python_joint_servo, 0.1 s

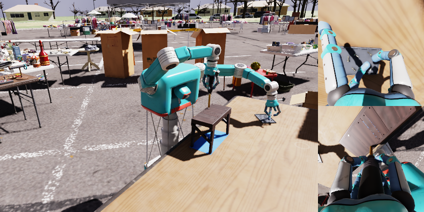R joints 127 44 -83 97 -54 90 69, 378 -54 323, 0 0 -100, -99 -17 0, 28, tips 0 -20 122, 20 0 123, 0 21 122, -20 0 122. L joints 76 63 -79 68 -90 68 29, 603 425 41, 19 2 -98, 97 12 19, 10, tips 0 12 111, 94 0 110, 0 -12 111, -95 0 110. Torso joints 345. Base. Camera 1070 -1144 722, -67 64 -38, 70 71 -2
right.servo_j([2.219, 0.770, -1.451, 1.690, -0.935, 1.569, 1.198])
right.gripper.move(0.028)
right.move_thumb(0.000, -0.020, 0.122)
right.move_index(0.020, 0.000, 0.123)
right.move_middle(0.000, 0.021, 0.122)
right.move_ring(-0.020, 0.000, 0.122)
left.servo_j([1.328, 1.106, -1.376, 1.191, -1.569, 1.180, 0.505])
left.gripper.move(0.010)
left.move_thumb(0.000, 0.012, 0.111)
left.move_index(0.094, 0.000, 0.110)
left.move_middle(0.000, -0.012, 0.111)
left.move_ring(-0.095, 0.000, 0.110)
torso.move(0.345)
base.move(0.000, 0.000, 0.000)

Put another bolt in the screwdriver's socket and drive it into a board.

right.servo_j([2.210, 0.769, -1.456, 1.700, -0.940, 1.559, 1.200])
right.gripper.move(0.013)
right.move_thumb(0.001, 0.003, 0.109)
right.move_index(-0.012, -0.003, 0.103)
right.move_middle(0.007, -0.010, 0.102)
right.move_ring(0.007, -0.003, 0.106)
left.servo_j([1.329, 1.102, -1.376, 1.184, -1.567, 1.183, 0.502])
left.move_index(0.097, 0.000, 0.108)
left.move_ring(-0.097, 0.000, 0.108)
